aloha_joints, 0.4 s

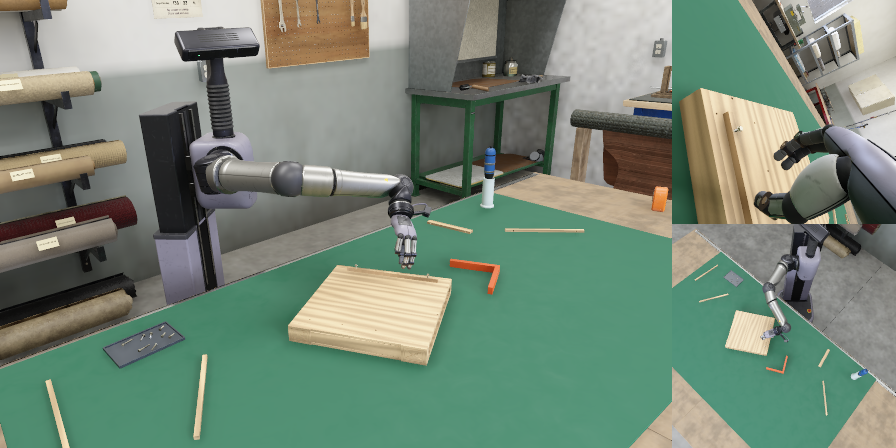R joints 99 36 67 67 -122 -100 100, 589 -328 84, -15 -26 -95, 26 -94 21, 35, tips 13 16 104, 20 64 105, 5 64 105, -8 34 55. Torso joints 654. Base. Camera 589 -1514 654, -13 92 -37, 99 12 -4
[1.727, 0.629, 1.175, 1.164, -2.123, -1.750, 1.753, 0.44, 0.013, 0.016, 0.104, 0.020, 0.064, 0.105, 0.005, 0.064, 0.105, -0.008, 0.034, 0.055, 0.654, 0.000, 0.000, 0.000]

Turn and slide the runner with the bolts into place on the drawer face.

[1.771, 0.697, 1.169, 1.259, -1.928, -1.831, 2.280, 0.27, 0.012, 0.023, 0.104, 0.020, 0.056, 0.105, 0.005, 0.056, 0.105, -0.008, 0.034, 0.056, 0.652, 0.000, 0.000, 0.000]
